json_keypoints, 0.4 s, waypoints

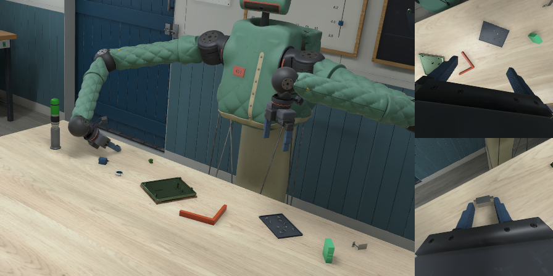R 519 -428 20, -78 25 -58, 31 95 -1, 44. L 602 385 311, 0 -1 -100, 50 87 0, 110. Base. Camera 2083 1066 898, -79 -51 -35, -57 82 9
{"right": {"points": [612.5, -458.0, 89.0, 509.4, -458.3, 19.9, 529.1, -397.7, 19.6]}, "left": {"points": [602.6, 385.8, 430.8, 634.9, 441.5, 310.5, 570.1, 328.8, 311.1]}, "base": [0.0, 0.0, 0.000]}

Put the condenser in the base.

{"right": {"points": [608.3, -455.8, 84.9, 507.8, -447.9, 15.7, 522.3, -403.5, 15.5]}, "left": {"points": [602.7, 385.7, 430.7, 635.1, 441.5, 310.4, 570.2, 328.8, 311.0]}}
